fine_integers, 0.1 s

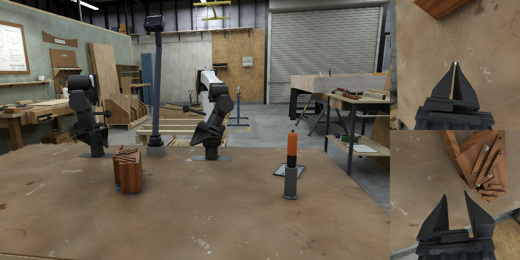R 398 -81 149, 4 22 -97, 0 97 22, 40. L 294 252 139, 44 -40 -80, -87 4 -50, 6. Camera 1331 450 419, -96 -17 -21, -17 99 -3
39793,-8136,14925,96,30788,3467,4025,29395,25168,13918,-18984,22057,-9639,577

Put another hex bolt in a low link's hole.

39793,-8141,14929,92,30778,3482,4025,30475,20596,14969,-20249,23138,-10023,0
